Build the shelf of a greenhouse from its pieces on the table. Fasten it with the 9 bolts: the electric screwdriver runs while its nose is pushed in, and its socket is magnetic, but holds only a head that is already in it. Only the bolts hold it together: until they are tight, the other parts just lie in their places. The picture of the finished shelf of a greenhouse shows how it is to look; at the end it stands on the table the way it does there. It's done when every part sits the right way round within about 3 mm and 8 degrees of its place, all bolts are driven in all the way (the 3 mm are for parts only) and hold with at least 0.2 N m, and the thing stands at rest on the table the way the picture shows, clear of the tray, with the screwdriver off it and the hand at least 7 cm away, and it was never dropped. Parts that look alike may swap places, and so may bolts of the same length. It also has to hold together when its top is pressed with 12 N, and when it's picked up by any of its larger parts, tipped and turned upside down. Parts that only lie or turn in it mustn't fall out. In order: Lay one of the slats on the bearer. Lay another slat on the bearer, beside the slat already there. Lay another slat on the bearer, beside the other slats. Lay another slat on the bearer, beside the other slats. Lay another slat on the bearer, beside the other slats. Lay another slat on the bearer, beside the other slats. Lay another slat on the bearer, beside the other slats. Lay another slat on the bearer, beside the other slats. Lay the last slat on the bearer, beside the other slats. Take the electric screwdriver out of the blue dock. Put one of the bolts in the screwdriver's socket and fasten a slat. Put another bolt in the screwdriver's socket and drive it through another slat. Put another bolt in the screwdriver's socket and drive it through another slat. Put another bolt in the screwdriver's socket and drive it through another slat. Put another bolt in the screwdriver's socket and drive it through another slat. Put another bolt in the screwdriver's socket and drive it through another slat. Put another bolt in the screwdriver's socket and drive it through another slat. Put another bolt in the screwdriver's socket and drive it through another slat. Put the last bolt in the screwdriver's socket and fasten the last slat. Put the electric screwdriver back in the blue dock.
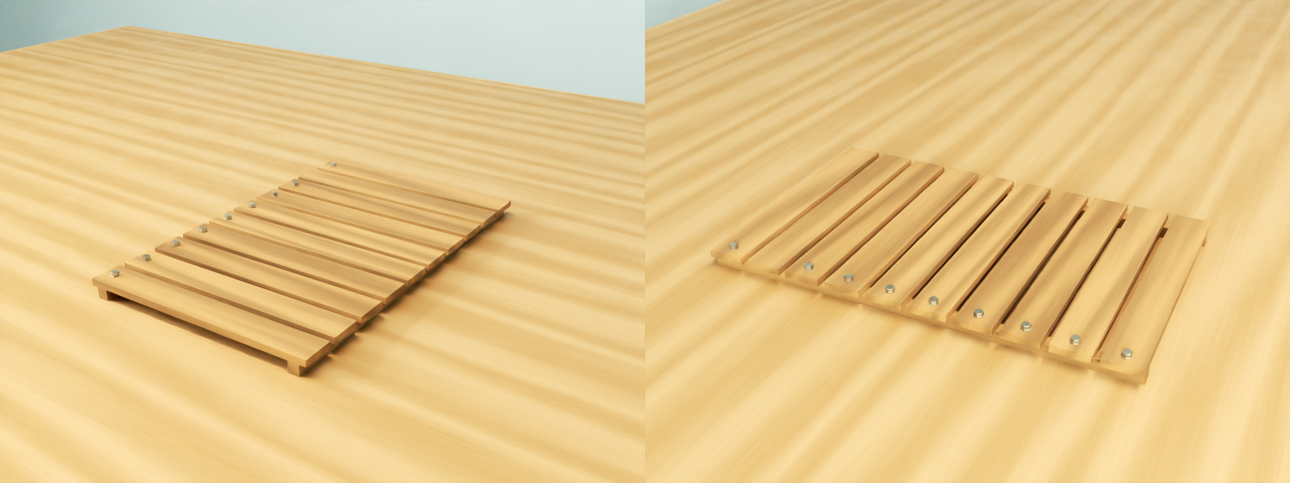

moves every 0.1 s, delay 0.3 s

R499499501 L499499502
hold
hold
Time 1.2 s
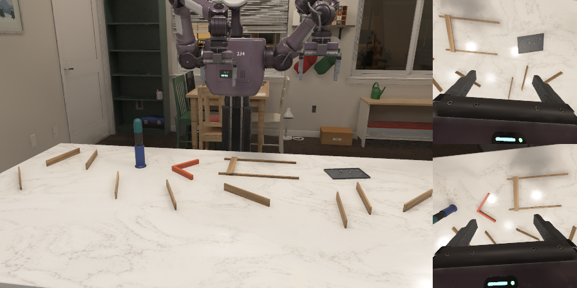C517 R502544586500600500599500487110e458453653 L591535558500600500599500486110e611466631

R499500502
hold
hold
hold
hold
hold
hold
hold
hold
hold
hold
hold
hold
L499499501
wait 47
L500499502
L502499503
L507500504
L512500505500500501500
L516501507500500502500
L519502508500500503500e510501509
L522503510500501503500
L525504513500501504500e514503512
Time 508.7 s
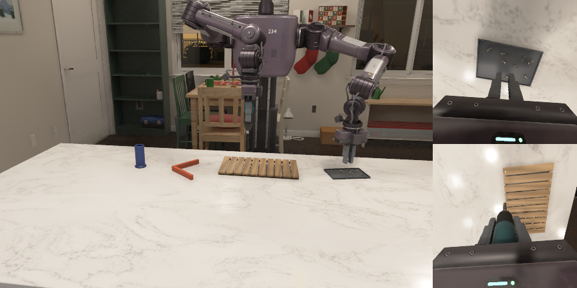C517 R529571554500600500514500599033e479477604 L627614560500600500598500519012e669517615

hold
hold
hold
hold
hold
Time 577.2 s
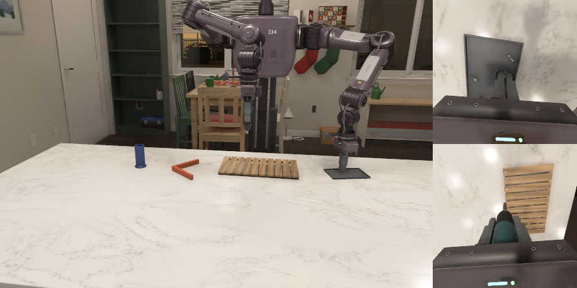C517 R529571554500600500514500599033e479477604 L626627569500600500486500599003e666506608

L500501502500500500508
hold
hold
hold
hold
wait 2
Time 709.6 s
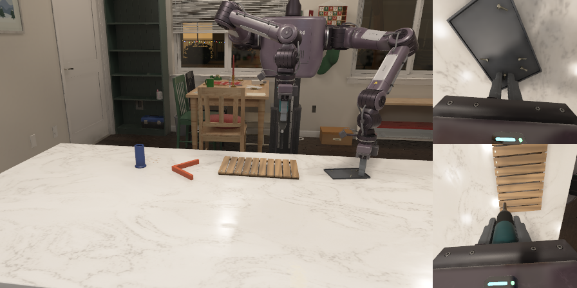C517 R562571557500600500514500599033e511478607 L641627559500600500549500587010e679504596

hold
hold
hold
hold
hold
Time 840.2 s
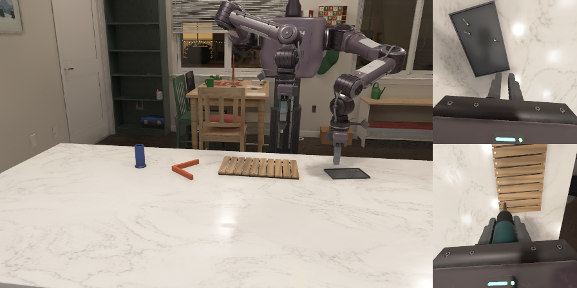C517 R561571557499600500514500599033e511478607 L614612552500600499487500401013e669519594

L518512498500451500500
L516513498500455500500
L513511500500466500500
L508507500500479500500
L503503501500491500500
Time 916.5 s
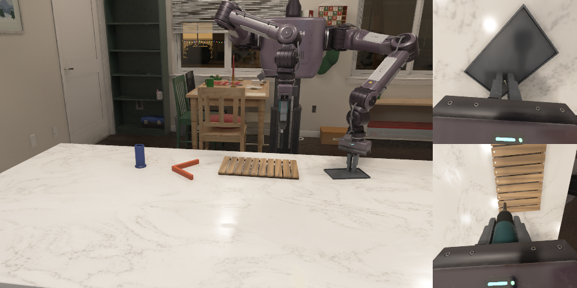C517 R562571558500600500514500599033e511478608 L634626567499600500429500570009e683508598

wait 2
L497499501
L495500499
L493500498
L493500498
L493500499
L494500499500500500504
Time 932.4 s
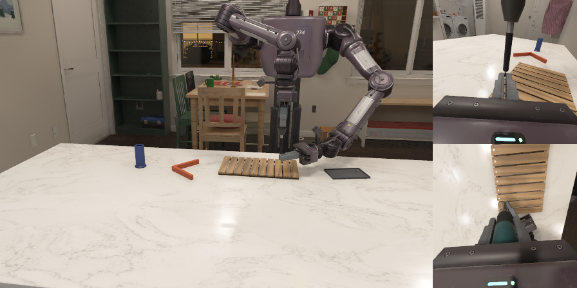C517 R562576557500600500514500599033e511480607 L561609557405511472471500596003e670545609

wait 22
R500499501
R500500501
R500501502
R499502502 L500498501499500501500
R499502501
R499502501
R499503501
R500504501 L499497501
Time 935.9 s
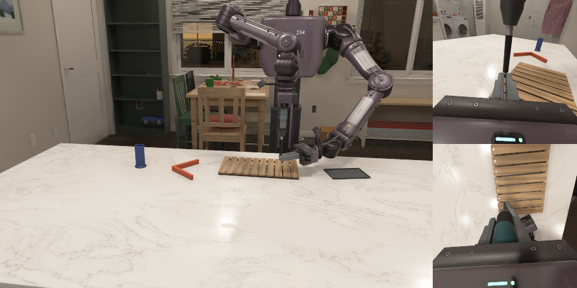C517 R562578557500600500514500599033e512481606 L561609557405511471471500596003e670545609

R500500501
R501498502
R501498502
R500498502
hold
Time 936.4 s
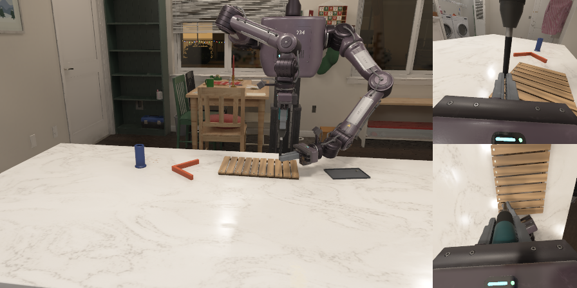C517 R561578557500600501514499599033e512482606 L561609557405511472471500596003e670545609

hold
hold
hold
hold
hold
hold
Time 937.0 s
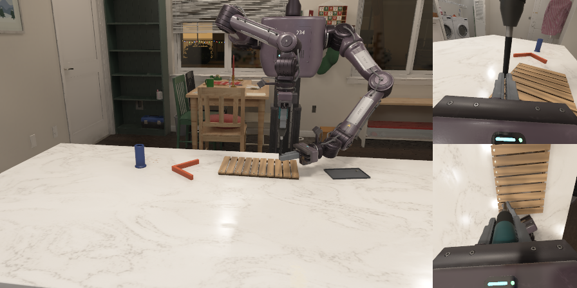C517 R562578557500600500514500599033e512481606 L561609557405510472471500596003e670545609

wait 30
L500499501500500500510
hold
hold
hold
hold
R500498501
L501499502
R500496502 L507499504
R500495502 L514499505500500498500
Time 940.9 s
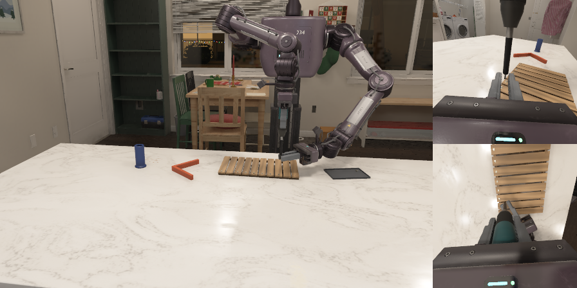C517 R562578557500600500514500599033e512481606 L561609557405510471471500596013e670546609

R499493502 L518501507502499494500
R500492501 L519505508504498488500
R500494500 L518511509506497481500
R502497499 L516515509507497475500e514469487
R504503497 L514516510508496473500
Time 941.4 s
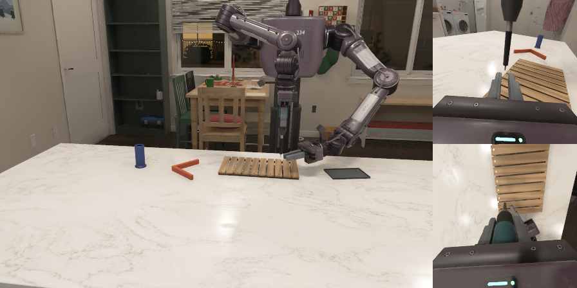C517 R562576557500600500514500599033e512481606 L567609559406517471470500595013e675542610

R507509494 L513515509508496474500
R508512493 L510514507506498482500
R509512493 L505512504504499490500
R509512493 L501510503
R507512494 L499507501
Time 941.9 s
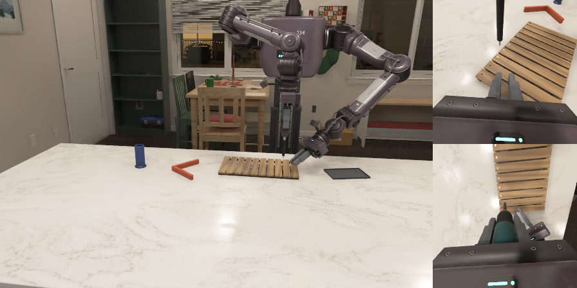C517 R565578555500600500514500599033e515482605 L575617564425559470464501593013e683528605

R505511496 L500506502
R503510499 L500504501
R500507501 L500503501
R498504501
L500504502
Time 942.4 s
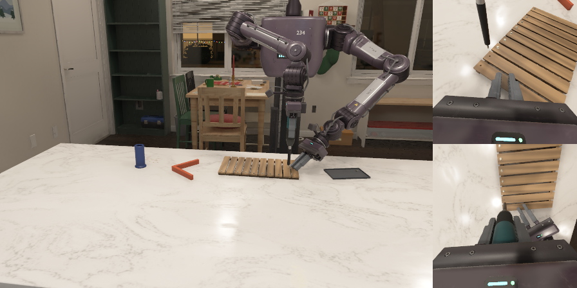C517 R569586551500600500514500599033e522487603 L576622564428563472463500593013e681528604

R499499501
hold
hold
hold
hold
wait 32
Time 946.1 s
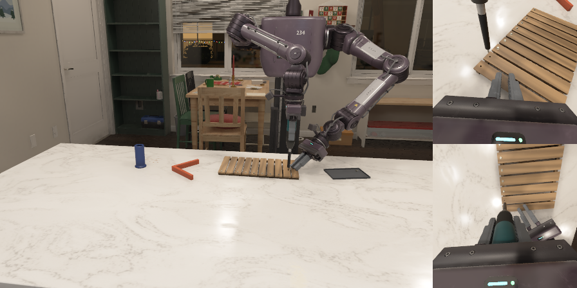C517 R569588551500600500514500599033e523489603 L576622564428563471463500593013e681529604

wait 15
R499501501
R498503501
R498505502
R497505501
R497504501
R498503501
R499503502
R499502502
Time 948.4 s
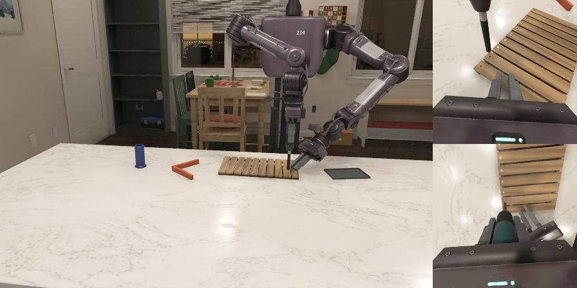C517 R568590551500600500514500599033e523491603 L576622564428563471463500593013e681529604

R499501501
R499500501
R500500501
R499500501
R499501501
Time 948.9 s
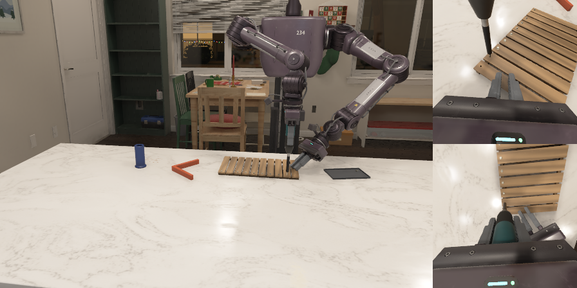C517 R568592551500600500514500599033e523492602 L576622564428563471463500593013e681529604

R499501501
R500501501
hold
hold
R499498501
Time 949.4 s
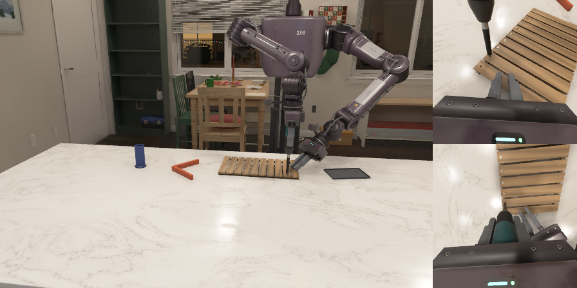C517 R568593551500600500514500599033e523493602 L576622564428563471463500593013e681529604

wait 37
R499500502
R499502502
R499503502
R499503502
R499505502
R499506501
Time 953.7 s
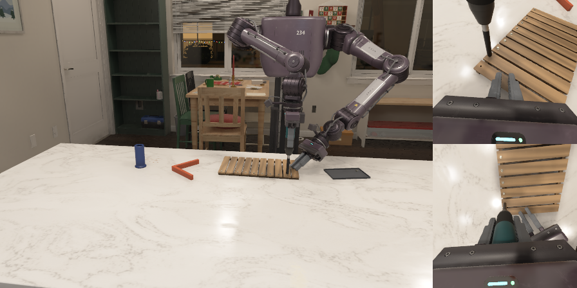C517 R568594551500600500514500599033e523493602 L576622564428563471463500593013e681529604

R499506501
hold
hold
hold
R499505501
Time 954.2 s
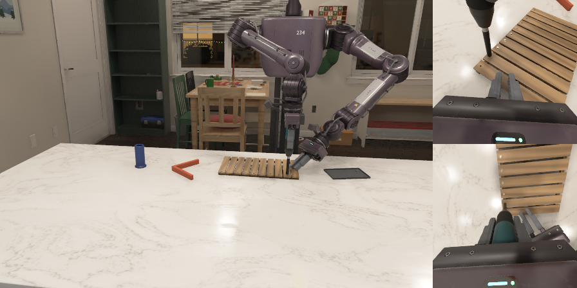C517 R568595551500600500514500599033e524494602 L576622564428563471463500593013e680529604

hold
hold
hold
hold
hold
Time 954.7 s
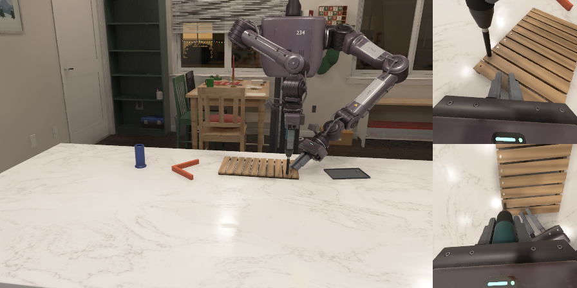C517 R568596551500600500514500599033e524494602 L576622564428563471463500593013e680529604

hold
hold
R499505501
hold
hold
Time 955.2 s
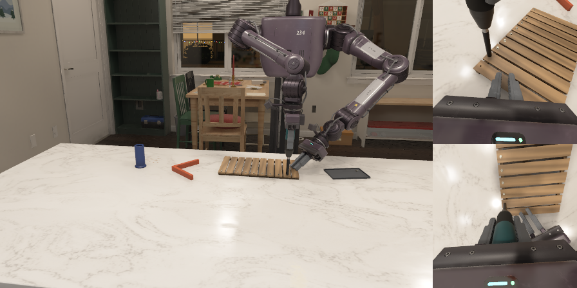C517 R568596551500600500514500599033e524495602 L576622564428563471463500593013e680529604

hold
hold
hold
hold
R500505502
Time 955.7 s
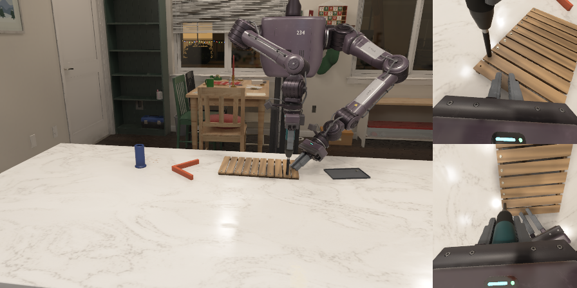C517 R568596551500600501514500599033e524495602 L576622564428563471463500593013e680529604

hold
R500505501
hold
hold
R499505501
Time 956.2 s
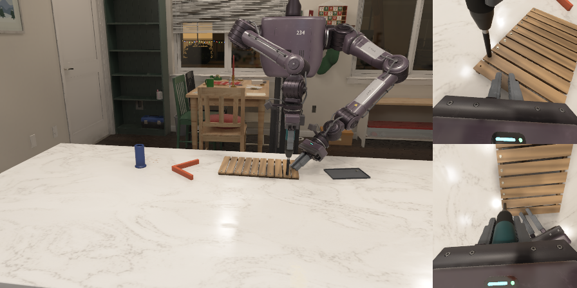C517 R568596551500600500514500599033e524495602 L576622564428563471463500593013e680529604

hold
hold
hold
hold
hold
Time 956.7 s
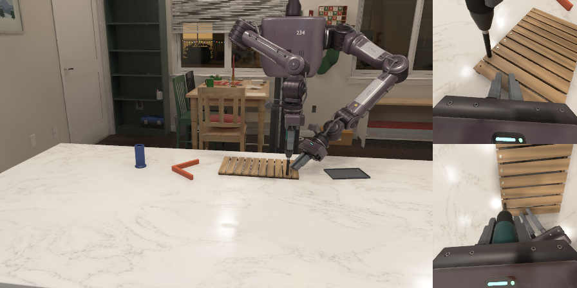C517 R568596551500600501514500599033e525495602 L576622564428563471463500593013e680529604

hold
hold
hold
R499504502499500500500
hold
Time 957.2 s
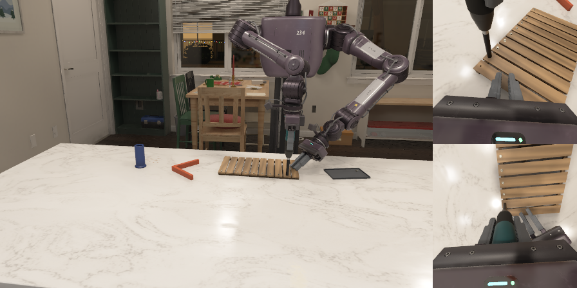C517 R568597551500600501514499599033e525495602 L576622564428563471463500593013e680529604

R499504501
hold
hold
hold
hold
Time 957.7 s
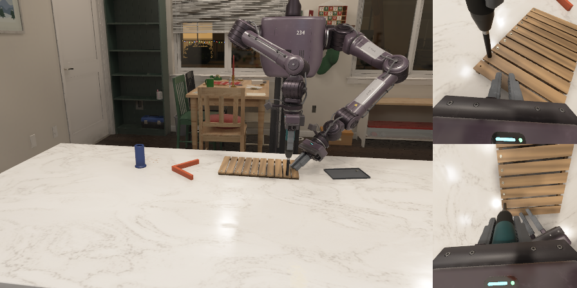C517 R568597551500600500514500599033e524495602 L576622564428563471463500593013e680529604

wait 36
R499502501
R499500501
R499497501
R499494501e501495500
R499490501
R499485501 L501503502
R498481502 L501501503
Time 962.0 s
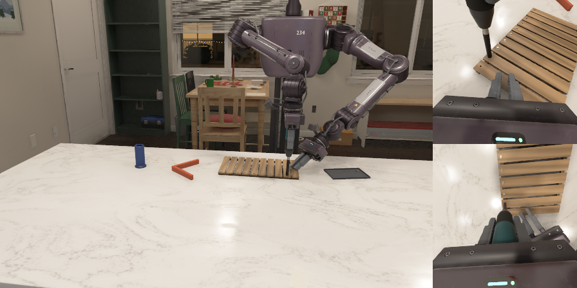C517 R568596551500600500514500599033e524494602 L576622564428563471463500593013e680529604

R497478503 L501497503
R493473507 L503488502500500498500
R491470512 L507479501501500496500
R488468513e485480508 L518476502504500489500
R488470514 L530477504506500483500e512468495
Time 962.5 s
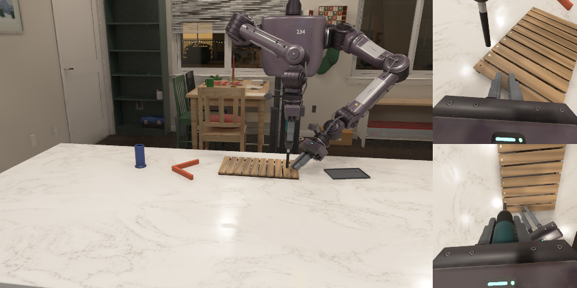C517 R567587551500600500514500599033e522489603 L577621565428564472463500593013e681528604

R490476512 L541485505509500477500
R494483508 L549495505511500472500
R497493505 L555501505511500470500
L557501505511500470500
L557501505510500472500
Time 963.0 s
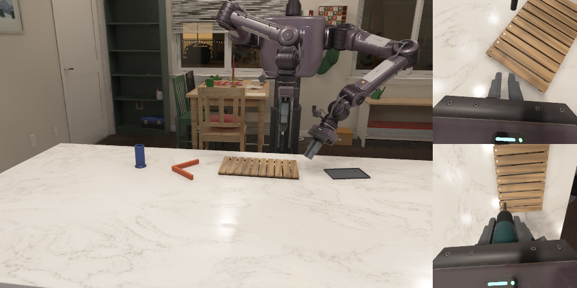C517 R562572557500600500514500599033e512478607 L592611566450584480463500593013e687514603

L555500505509499477500
R499498502 L553500504506499484500
L551501502503500491500e513492508
L548507501
L543514502501499499500
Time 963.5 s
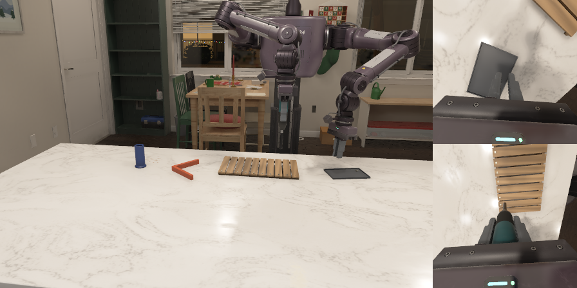C517 R561571557500600500514500599033e511477607 L622612569494600498462500593013e684504598

L532517503
L519513502
L509507502
L502502501
hold
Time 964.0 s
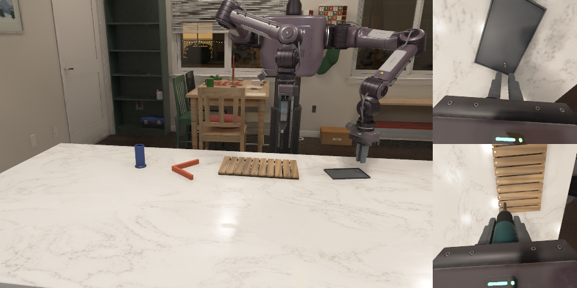C517 R562571557500600500514500599033e511477607 L645618570499600500462499592013e693503605

hold
hold
hold
hold
hold
hold
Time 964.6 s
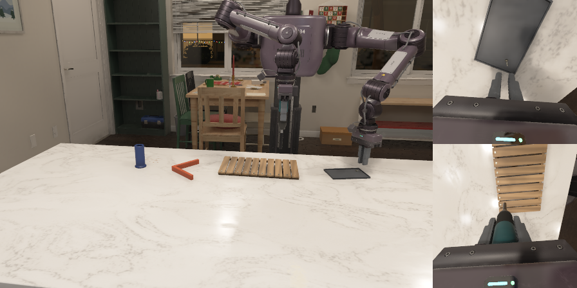C517 R562571557500600500514500599033e511477607 L646619570499600500462499592013e693504606

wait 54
L497501501500496500500
L489506499500487500500
L484511497499482500500
L488512497499486500500
L494509499500492500500
L498505501
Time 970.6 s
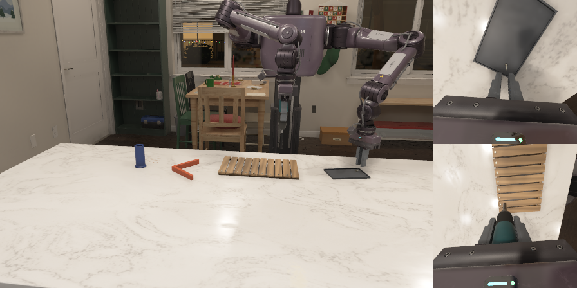C517 R562571557500600500514500599033e511477607 L643621569499600500450499587013e692505605

L499503502
L499502501
L499501501
L499500501
L499500500500500500497
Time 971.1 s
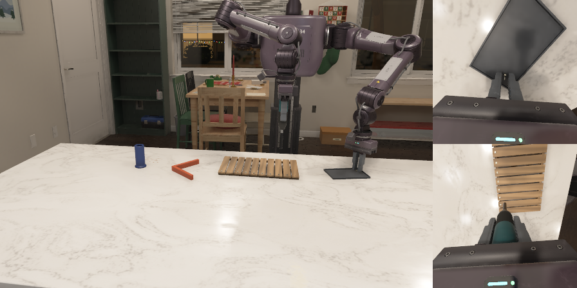C517 R562571557500600500514500599033e511477607 L641626569499600500441499581013e689509603

hold
L500499501500500500508
hold
L499499502499500499497
hold
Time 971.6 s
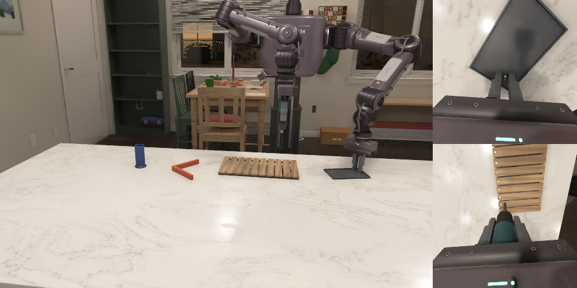C517 R562571557500600500514500599033e511477607 L641626568499600500441499581009e688510603

L499499501500500500500
hold
hold
hold
L499499501
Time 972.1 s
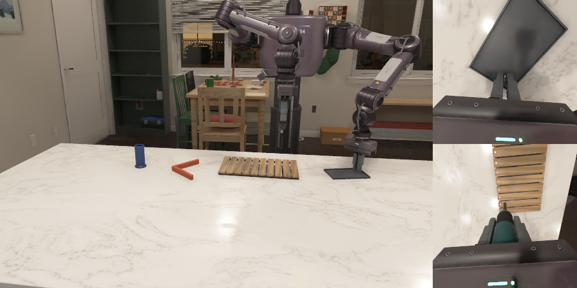C517 R561571557500600500514500599033e511477607 L641626568500600500441500581006e688510603

L497499501
L494500501
L493500501
L495500501500500500504
hold
L499500501
hold
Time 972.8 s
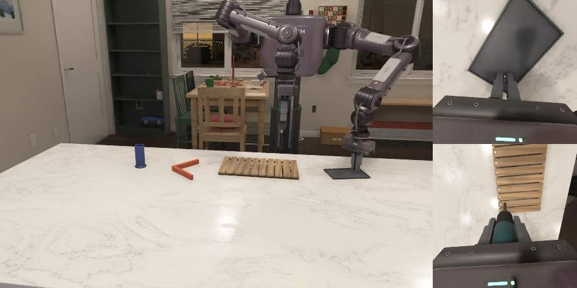C517 R561571557500600500514500599033e511477607 L638626568499600500441500581006e687510602

hold
hold
L500499502
L502499503
L504499504
L505498505
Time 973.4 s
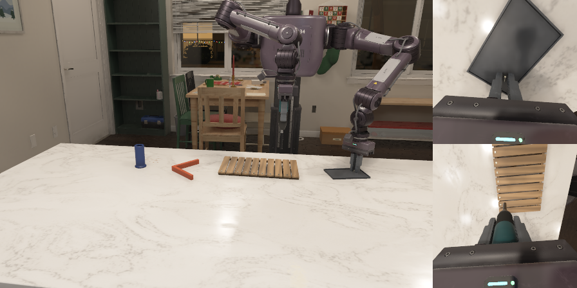C517 R562571557500600500514500599033e511477607 L638626568499600500441500581010e687510602

L504499504
hold
L500500501500500500497
L499500501
hold
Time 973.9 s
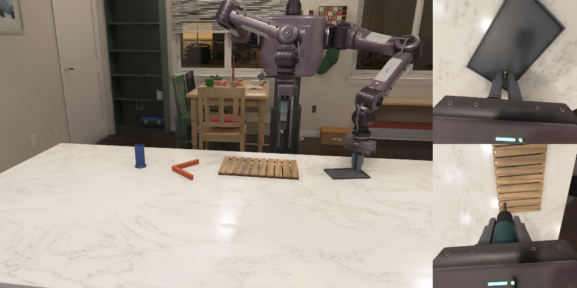C517 R562571557500600500514500599033e511477607 L640626569499600500441500581010e689510603

L499500501500500500508
hold
L500500502500500500497
L500500501499500500497
hold
hold
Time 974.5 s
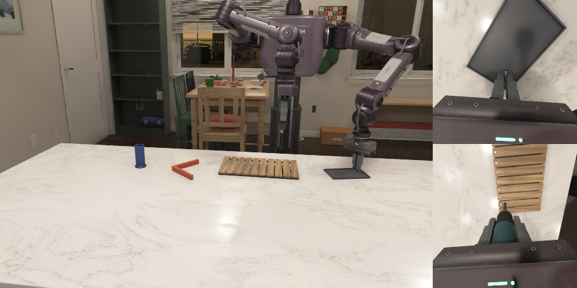C517 R562571557500600500514500599033e511477607 L640627569499600500441500581005e688510603

hold
hold
hold
hold
hold
